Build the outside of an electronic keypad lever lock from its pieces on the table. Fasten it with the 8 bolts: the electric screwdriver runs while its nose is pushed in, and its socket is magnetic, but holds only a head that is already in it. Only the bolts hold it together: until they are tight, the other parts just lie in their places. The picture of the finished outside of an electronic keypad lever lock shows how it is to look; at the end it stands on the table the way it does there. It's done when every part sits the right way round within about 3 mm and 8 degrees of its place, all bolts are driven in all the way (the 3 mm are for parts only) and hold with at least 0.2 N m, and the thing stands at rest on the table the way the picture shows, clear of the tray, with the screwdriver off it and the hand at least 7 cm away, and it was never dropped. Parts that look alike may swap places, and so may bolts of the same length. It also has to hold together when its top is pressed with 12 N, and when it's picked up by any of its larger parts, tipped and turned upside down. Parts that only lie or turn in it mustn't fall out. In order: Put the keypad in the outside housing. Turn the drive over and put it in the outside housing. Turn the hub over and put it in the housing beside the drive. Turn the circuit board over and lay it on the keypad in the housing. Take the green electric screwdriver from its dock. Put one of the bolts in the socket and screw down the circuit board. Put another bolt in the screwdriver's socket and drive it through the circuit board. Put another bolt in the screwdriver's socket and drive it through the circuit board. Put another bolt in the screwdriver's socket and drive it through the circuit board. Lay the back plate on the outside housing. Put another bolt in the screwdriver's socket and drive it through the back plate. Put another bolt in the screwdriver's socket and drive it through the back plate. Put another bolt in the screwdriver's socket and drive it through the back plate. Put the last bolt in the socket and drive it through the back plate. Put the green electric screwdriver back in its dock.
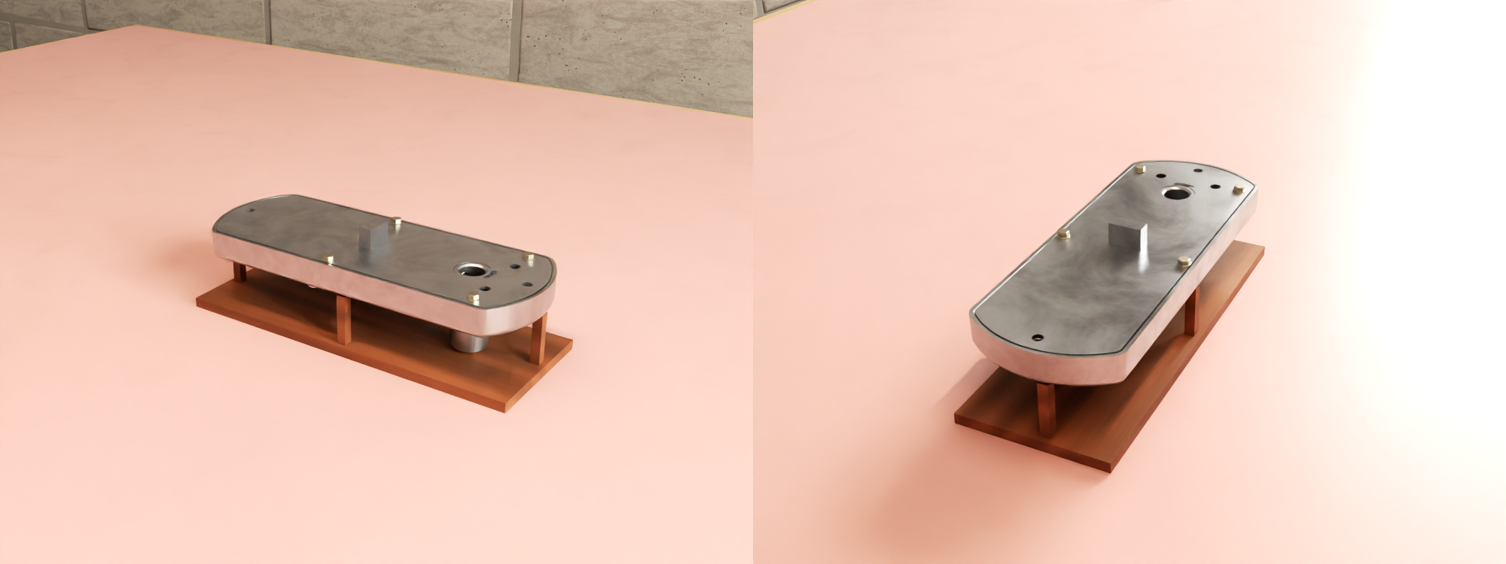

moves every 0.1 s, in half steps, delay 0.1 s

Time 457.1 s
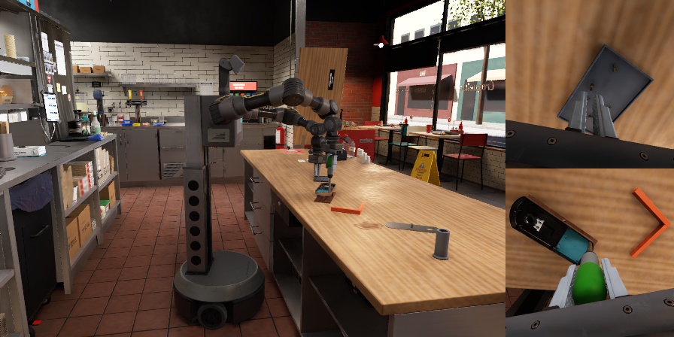C512 R598584677499600500546500411035e546491652 L604620807501600500598500517010e560527841

R500502500
hold
hold
hold
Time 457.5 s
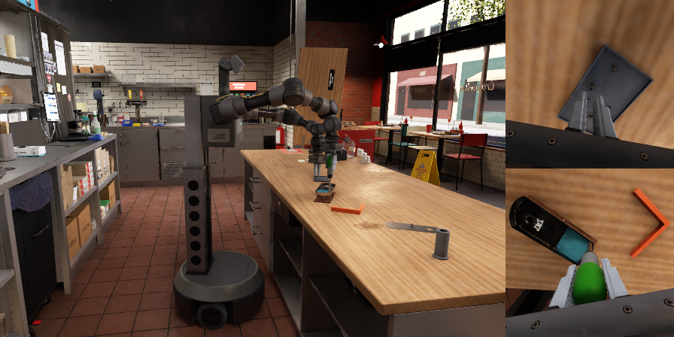C512 R597584677500600499546500411035e546491651 L604620807501600500598499517010e560527841

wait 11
R502500501
R500498500
hold
R499496502
hold
R500498500
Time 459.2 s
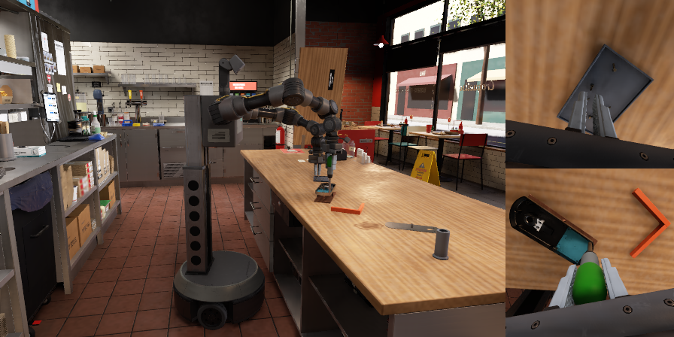C512 R597584677500600500546500411035e546491651 L604620807500600500598500517010e560527841

R502502501
R504502500
hold
R504502502
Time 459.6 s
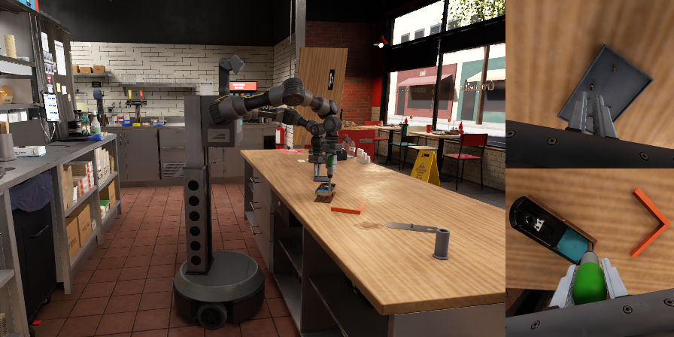C512 R597584677499600500546500411035e546491651 L604620807501600500598499517010e560527841

R500502504
R498502504
R496502500
R499502497
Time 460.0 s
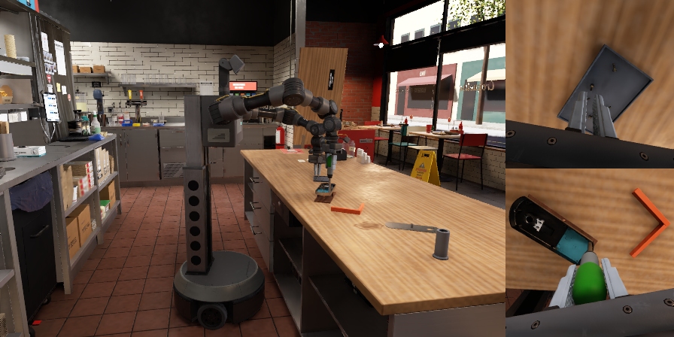C512 R597584677500600499546499411035e546491652 L604620807501600500598499517010e560527841

R503502495
R505502498
hold
R503502504
